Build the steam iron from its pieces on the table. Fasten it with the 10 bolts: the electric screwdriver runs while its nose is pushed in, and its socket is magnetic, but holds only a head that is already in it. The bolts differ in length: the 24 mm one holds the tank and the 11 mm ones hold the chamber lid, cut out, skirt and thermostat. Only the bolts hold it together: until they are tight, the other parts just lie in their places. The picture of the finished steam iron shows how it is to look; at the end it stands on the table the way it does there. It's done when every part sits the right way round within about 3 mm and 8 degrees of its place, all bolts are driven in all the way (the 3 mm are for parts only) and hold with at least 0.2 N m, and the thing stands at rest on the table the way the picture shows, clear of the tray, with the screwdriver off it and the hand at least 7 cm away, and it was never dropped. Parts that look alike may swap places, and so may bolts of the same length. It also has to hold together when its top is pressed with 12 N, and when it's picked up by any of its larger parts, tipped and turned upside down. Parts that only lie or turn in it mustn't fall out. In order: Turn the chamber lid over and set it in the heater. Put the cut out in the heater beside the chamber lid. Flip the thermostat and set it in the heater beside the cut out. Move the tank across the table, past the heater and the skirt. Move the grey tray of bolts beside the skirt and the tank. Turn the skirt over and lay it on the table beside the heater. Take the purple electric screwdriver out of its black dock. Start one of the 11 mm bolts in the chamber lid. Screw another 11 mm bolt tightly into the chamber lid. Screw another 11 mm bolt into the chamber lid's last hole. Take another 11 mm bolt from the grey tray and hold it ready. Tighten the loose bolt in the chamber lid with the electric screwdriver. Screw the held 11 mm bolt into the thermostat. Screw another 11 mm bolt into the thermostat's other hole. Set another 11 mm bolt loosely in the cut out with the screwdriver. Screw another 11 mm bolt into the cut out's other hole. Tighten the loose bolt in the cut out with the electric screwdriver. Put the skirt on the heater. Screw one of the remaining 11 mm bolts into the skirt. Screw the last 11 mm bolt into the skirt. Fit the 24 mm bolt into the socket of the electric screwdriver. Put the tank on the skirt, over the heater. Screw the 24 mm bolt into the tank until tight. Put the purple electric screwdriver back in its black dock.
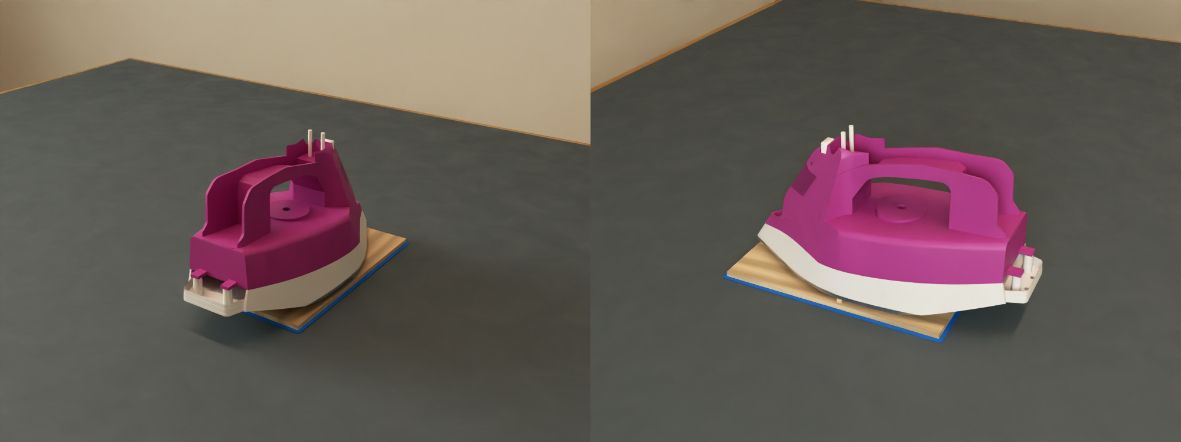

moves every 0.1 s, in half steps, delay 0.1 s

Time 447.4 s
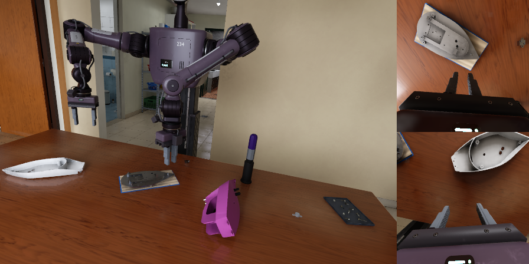C518 R381580489500600500400500492065e349481548 L484596442501600500563500578023e538481459

L599490474500412500500
L599496472500412500500
L597500474500412500500
L597500474500412500504
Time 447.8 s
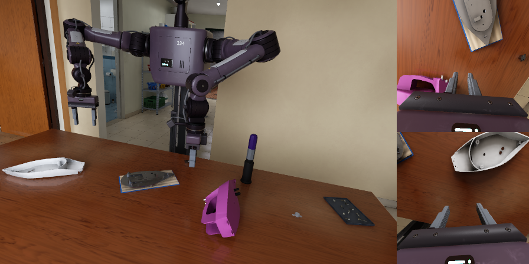C518 R381581489500600500400500492065e349481548 L505594436501600500500500600023e559484464

L597500474500410500500
L597500474500410500503
L597500472500412500500
L597500472500412500500
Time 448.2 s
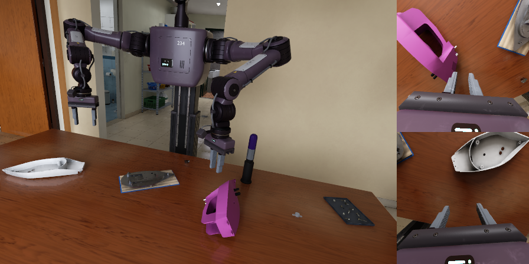C518 R381581489500600500400500492065e349481548 L527594430500600501437499577027e573487472

L597498474500410500500
L599498474500410498500
L599498474498410498504
L597498474500410500500e514504514
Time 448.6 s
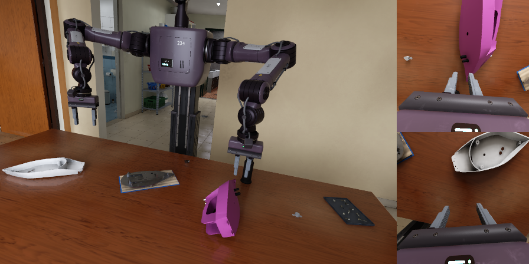C518 R381581489500600500400500492065e349481548 L549594423500600501402500519026e582490479

L597498474500410500500
L597498472500412498500
L597506474500414498500
L596516476498414498500
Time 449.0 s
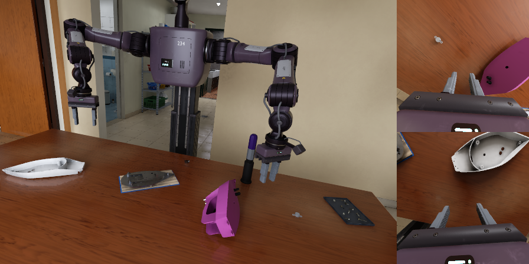C518 R381581489500600500400500492065e349481548 L570594417499600501412500453030e585491482

L590532477498418498500
L582546478500424500500
L572552478500430500503
L562548483500442498500
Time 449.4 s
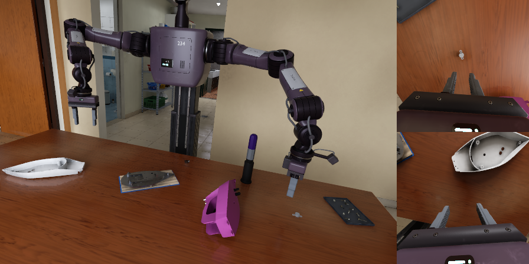C518 R381580489500600500400500492065e349481548 L590603412499600501455500411030e581498479

L537540491498466498500e451544471
L512530498498488498496
L502514502
hold
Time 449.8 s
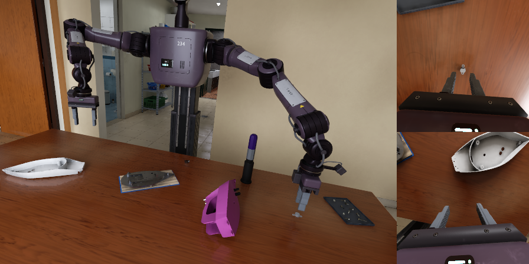C518 R381581489500600500400500492065e349481548 L596611409499600500476500403033e572507473

hold
hold
hold
hold
L499496504500498500500
